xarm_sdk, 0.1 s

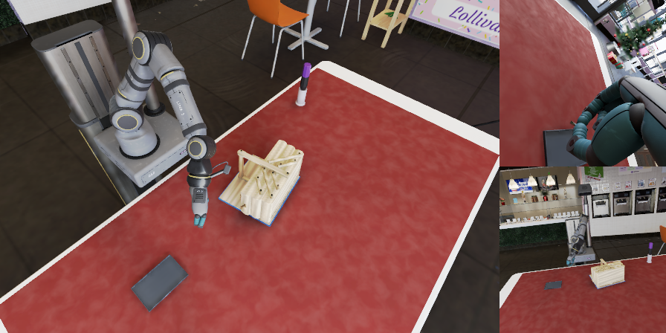R 496 -77 181, -5 -18 -98, 70 -71 10, 0, tips 15 34 90, 16 46 91, 5 36 58. Base. Camera 859 -283 946, -40 46 -79, 74 67 1
arm.set_servo_cartesian([495.7, -77.5, 181.1, 174.3, 9.1, 43.6])
arm.set_gripper_position(0)
arm.move_thumb(15.0, 34.4, 89.5)
arm.move_index(15.7, 45.5, 91.0)
arm.move_middle(5.3, 36.5, 58.1)
base.move(0.0, 0.0, 0.0)

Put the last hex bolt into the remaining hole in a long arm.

arm.set_servo_cartesian([495.1, -21.8, 193.2, 175.0, 14.3, 55.7])
arm.set_gripper_position(3)
arm.move_thumb(15.1, 36.0, 88.6)
arm.move_index(15.9, 44.3, 90.5)
arm.move_middle(5.2, 36.5, 58.3)
base.move(0.0, -0.1, 0.0)
